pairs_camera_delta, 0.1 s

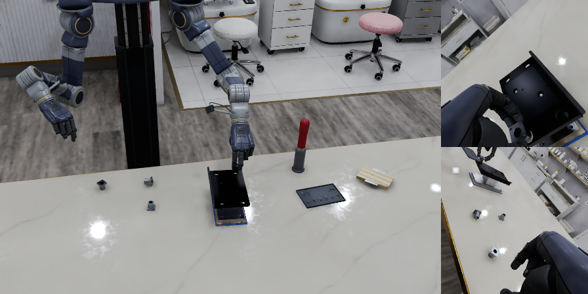R -532 -36 1768, 12 87 47, 78 21 -59, 18, tips 15 24 125, 15 70 125, 6 44 74, -10 40 66, -21 39 59. L 52 57 1729, -4 84 55, -12 -55 83, 21, tips 14 -28 124, 24 -64 125, 6 -65 125, -10 -43 56, -22 -42 51. Base. Camera 1149, 2 -82 -57

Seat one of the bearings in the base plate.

R: position x=+0 y=+0 z=+0 thumb thumb_x=+0 thumb_y=+0 thumb_z=+0 index index_x=+1 index_y=+0 index_z=+0 middle middle_x=+0 middle_y=+0 middle_z=+0 ring ring_x=+0 ring_y=+0 ring_z=+0 little little_x=+0 little_y=+0 little_z=+0 | L: position x=+0 y=+0 z=+0 grip=-15 thumb thumb_x=+2 thumb_y=-17 thumb_z=-5 index index_x=-2 index_y=+10 index_z=-3 middle middle_x=-1 middle_y=+7 middle_z=-3 ring ring_x=+0 ring_y=+0 ring_z=+0 little little_x=+0 little_y=+0 little_z=+0 | base forward=+0 left=+0 turn_left=+0.0
